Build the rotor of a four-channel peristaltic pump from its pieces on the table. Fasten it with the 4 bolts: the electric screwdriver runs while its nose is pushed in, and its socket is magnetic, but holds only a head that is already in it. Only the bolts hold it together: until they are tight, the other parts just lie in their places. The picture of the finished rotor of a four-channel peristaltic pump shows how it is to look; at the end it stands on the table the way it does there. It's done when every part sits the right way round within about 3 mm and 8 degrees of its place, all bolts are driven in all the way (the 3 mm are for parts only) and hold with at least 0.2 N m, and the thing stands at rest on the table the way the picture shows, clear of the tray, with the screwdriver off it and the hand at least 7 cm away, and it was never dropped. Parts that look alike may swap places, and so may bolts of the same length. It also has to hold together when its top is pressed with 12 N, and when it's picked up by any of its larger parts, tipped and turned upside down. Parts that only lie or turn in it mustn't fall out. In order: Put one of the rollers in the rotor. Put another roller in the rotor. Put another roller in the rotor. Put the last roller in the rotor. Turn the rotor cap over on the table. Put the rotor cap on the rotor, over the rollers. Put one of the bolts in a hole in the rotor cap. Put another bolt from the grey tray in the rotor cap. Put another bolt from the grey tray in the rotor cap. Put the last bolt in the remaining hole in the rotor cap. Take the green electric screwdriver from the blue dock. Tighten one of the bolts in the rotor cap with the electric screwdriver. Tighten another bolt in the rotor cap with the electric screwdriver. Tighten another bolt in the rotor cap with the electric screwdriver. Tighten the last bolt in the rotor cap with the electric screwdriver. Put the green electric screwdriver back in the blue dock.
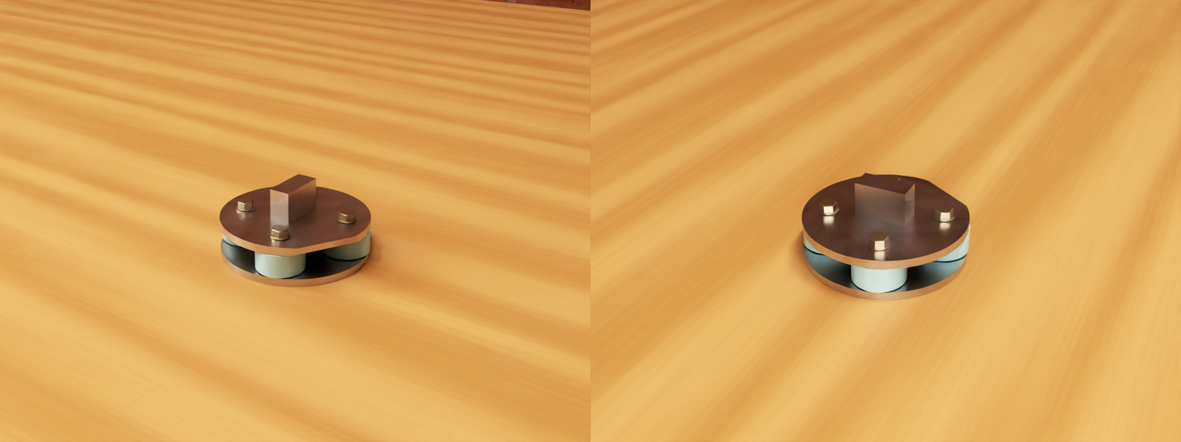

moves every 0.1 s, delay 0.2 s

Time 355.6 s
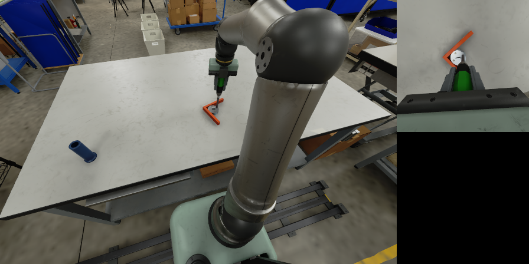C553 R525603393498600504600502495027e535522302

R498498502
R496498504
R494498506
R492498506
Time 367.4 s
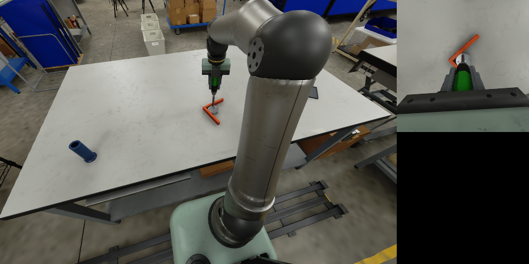C553 R519604396502600504600498495027e533523305

hold
hold
hold
hold
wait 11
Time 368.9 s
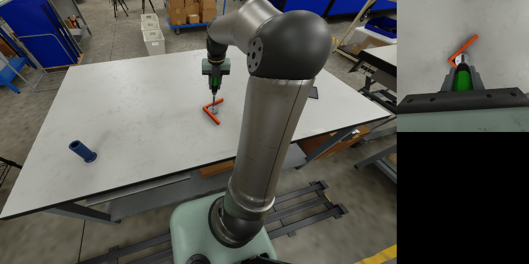C553 R519604396503600504600497495027e533523305

hold
hold
hold
hold
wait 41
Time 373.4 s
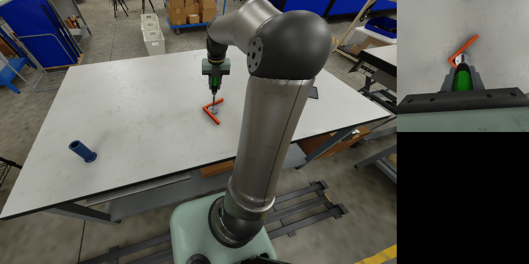C553 R519604396503600504600498495027e533523305

hold
hold
hold
hold
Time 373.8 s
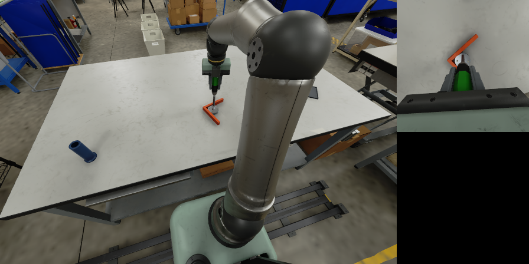C553 R520604396503600504600497495027e532523305

hold
R497502502500500506500
R499501503498500507500
R495501499502500502500
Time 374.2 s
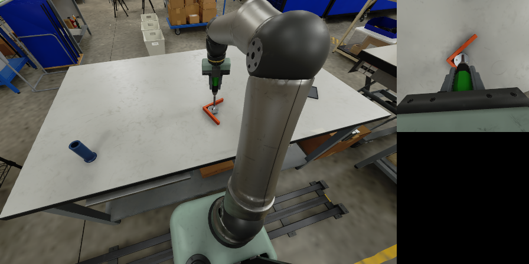C553 R520604396504600504600496495027e532523306

R486502492509499494500
R482502487514499490500
R482505488514499490500
R482506488513499490500
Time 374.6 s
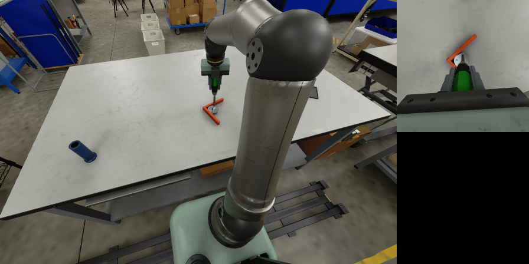C553 R519604394509599509600492495027e531522303

R482507489512499491500
R487502492508499496500
R492495496502499502500
R504488502495500508500
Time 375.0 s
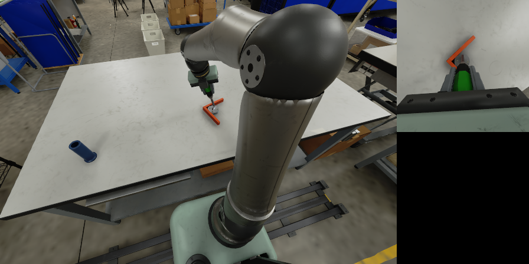C553 R513606389529591528596472491027e526519292

R514484506490500511500
R520487509488500513500
R522489508487500514500
R522493508487500513500
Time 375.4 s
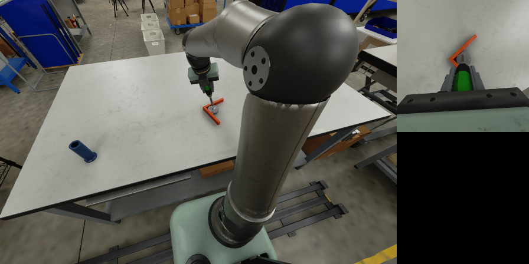C553 R514602389520595523598481493027e528519292

R521497507489500512500
R513499505493500508500
R506499502
R500499500
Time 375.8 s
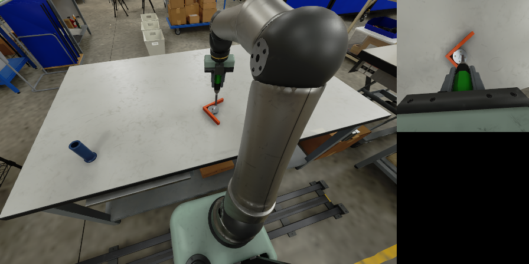C553 R523599392500600505600500495027e533521300

hold
hold
hold
hold
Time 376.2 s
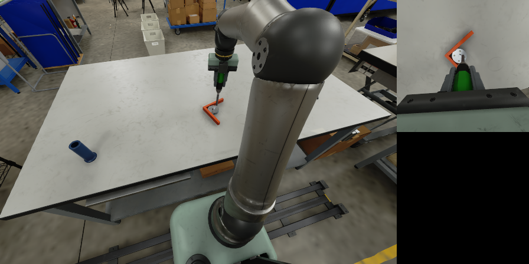C553 R524599393498600503600502495027e533522302

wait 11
R500500499
R502502496
R503505493
R503506493
R502506495
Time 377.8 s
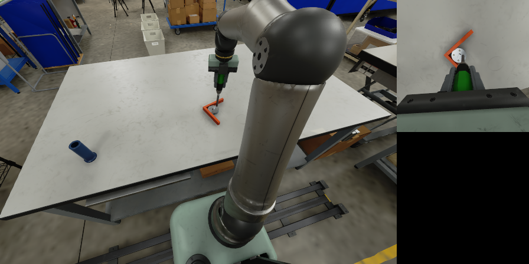C553 R525600392498600503600502495027e533521301

R501504497
R500503499
R500502500
R500502500
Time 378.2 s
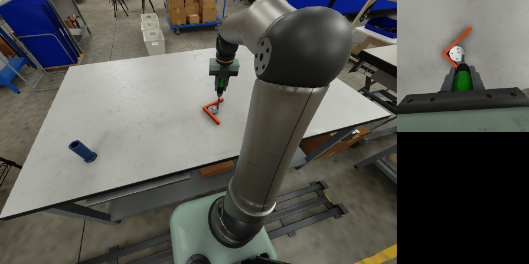C553 R525602390498600503600502495027e534521300

R500502500
R500503500
R500504501
R500505501
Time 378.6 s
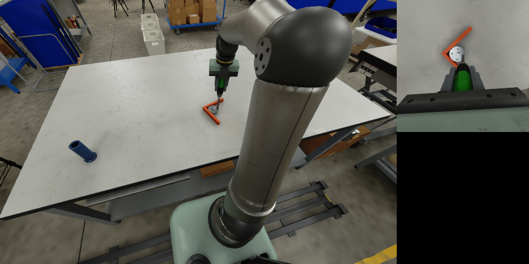C553 R525602390498600503600502495027e534521300

hold
hold
hold
hold
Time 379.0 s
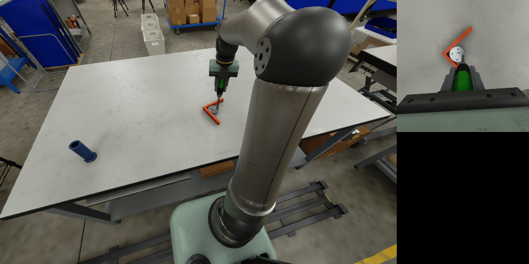C553 R525603390498600503600502495027e534521300

R501505499
R500505500
hold
R500504500
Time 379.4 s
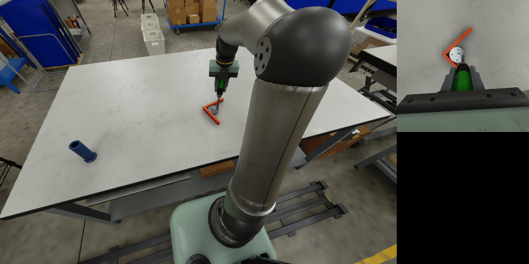C553 R525604390498600503600502495027e534521300

hold
hold
hold
hold
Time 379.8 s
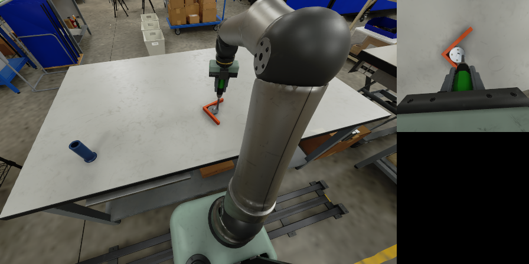C553 R525604390498600503600502495027e534521300

hold
hold
R500501500
R500499500
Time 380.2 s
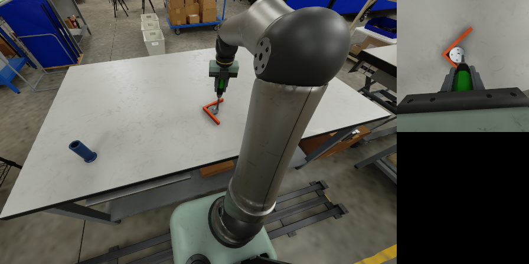C553 R525604390498600503600502495027e534521300

hold
hold
hold
hold
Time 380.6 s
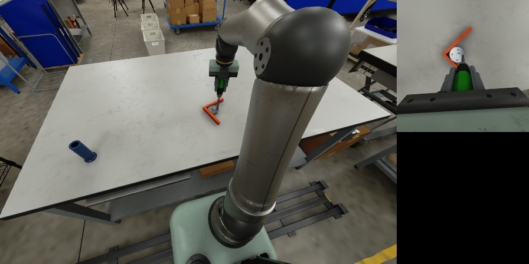C553 R525603390498600502600502495027e534521300

hold
hold
hold
hold
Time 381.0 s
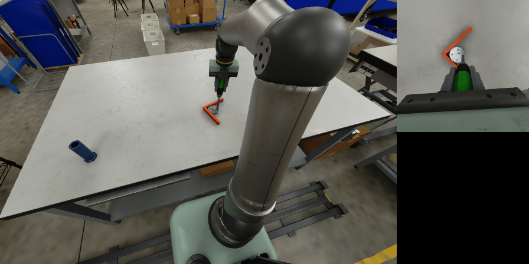C553 R525603390498600502600502495027e534521300

hold
hold
hold
hold
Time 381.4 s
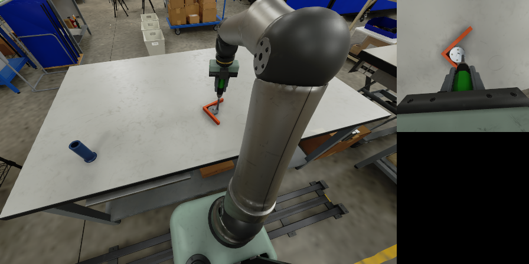C553 R525603390498600502600502495027e534521300

hold
hold
hold
hold
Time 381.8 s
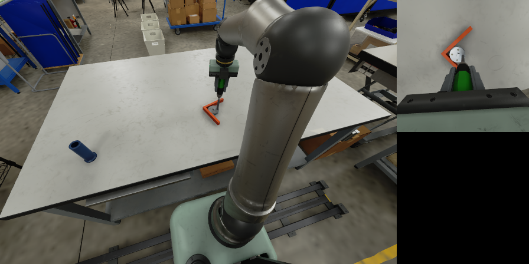C553 R525603390499600502600502495027e534521300

hold
hold
hold
hold
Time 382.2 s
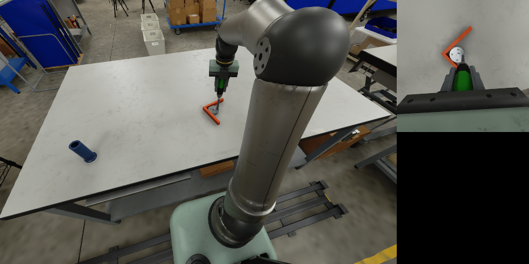C553 R525603390498600502600502495027e534521300

hold
hold
hold
hold
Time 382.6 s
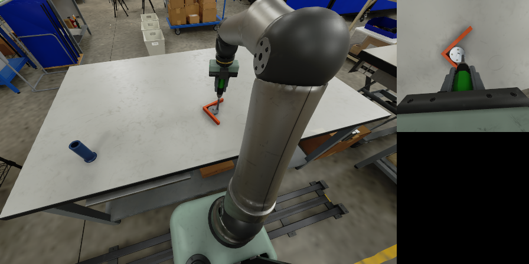C553 R525603390499600502600502495027e534521300

hold
hold
hold
hold
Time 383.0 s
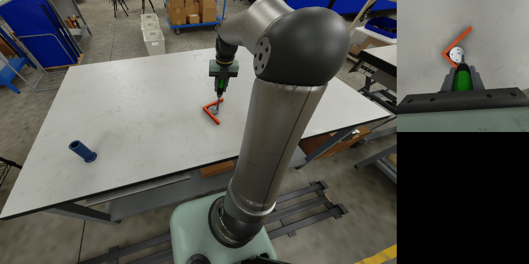C553 R525603390498600502600502495027e534521300

hold
hold
hold
hold
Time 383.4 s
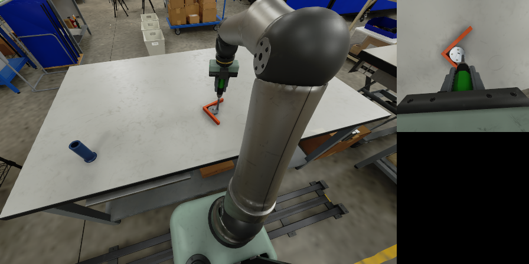C553 R525603390498600502600502495027e534521300

hold
hold
hold
hold
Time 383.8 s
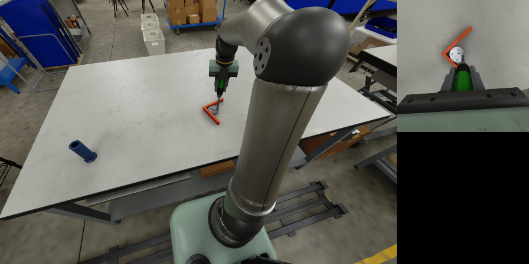C553 R525603390498600502600502495027e534521300

hold
hold
hold
hold
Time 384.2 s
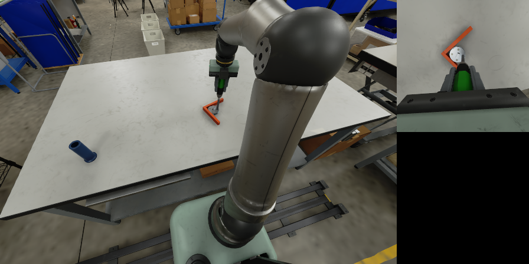C553 R525603390498600502600502495027e534521300

hold
hold
hold
hold
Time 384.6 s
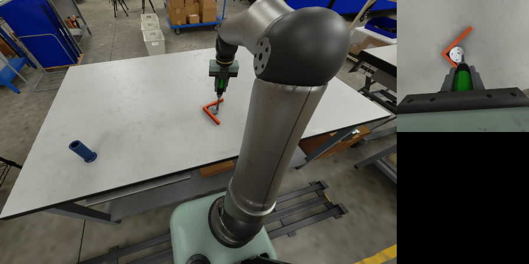C553 R525603390498600502600502495027e534521300

hold
hold
hold
hold
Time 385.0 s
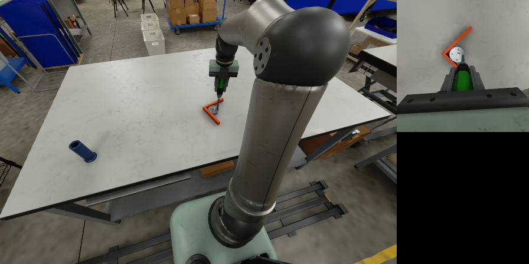C553 R525603390498600502600502495027e534521300

hold
R500500502
R499499505
R498498507
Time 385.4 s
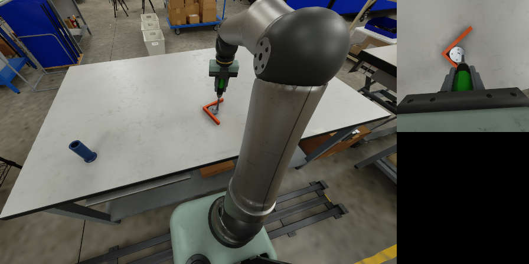C553 R525603390498600502600502495027e534521300

R498499508
R496499509
R493500510
R490500509503500503500
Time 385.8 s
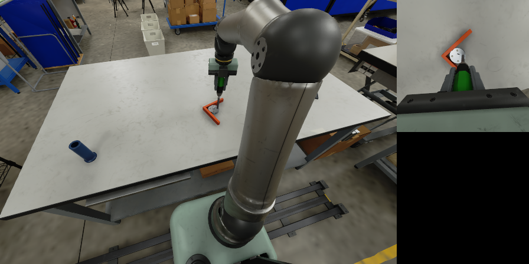C553 R525603392500600501600500495027e533522303

R487500508
R485501507
R484501506
R485502505
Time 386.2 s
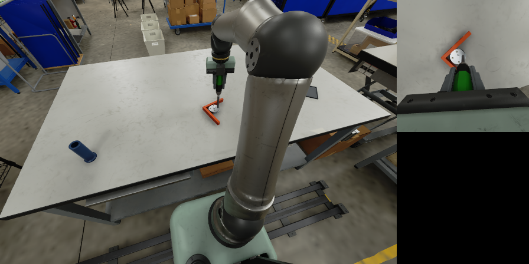C553 R524603395505600499600495495028e532523307

R487504505
R489505505
R490504504
hold
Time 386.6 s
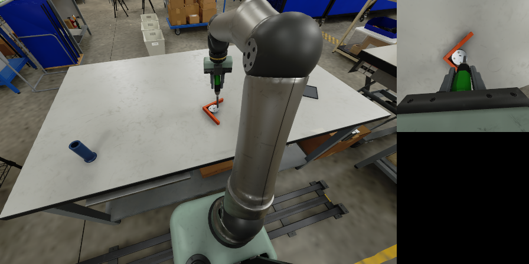C553 R522603395506600499600494495030e531524308

hold
hold
hold
hold
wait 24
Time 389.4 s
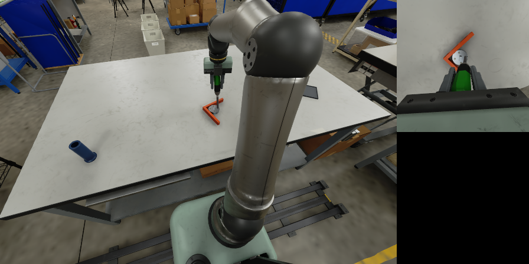C553 R522603395505600499600495495031e531524307

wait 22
R492502504
R495502502
R498502501
R500501500
R503501499
R504501498
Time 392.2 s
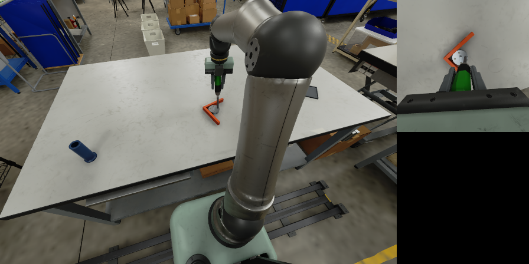C553 R523603395503600500600497495031e532523306

R504501497
R503500497
R504500496
hold
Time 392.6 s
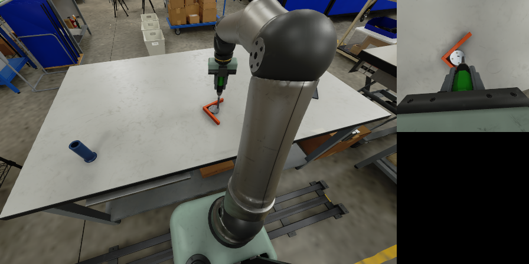C553 R525603394501600502600499495027e533522304

hold
R500500500
hold
hold
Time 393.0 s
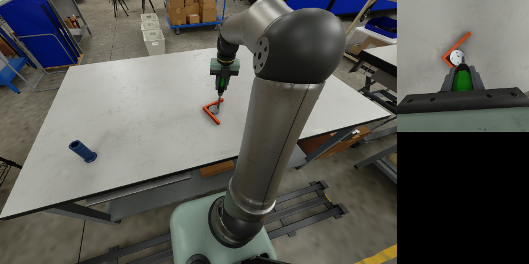C553 R526603393498600504600502495027e534522302

hold
hold
hold
hold
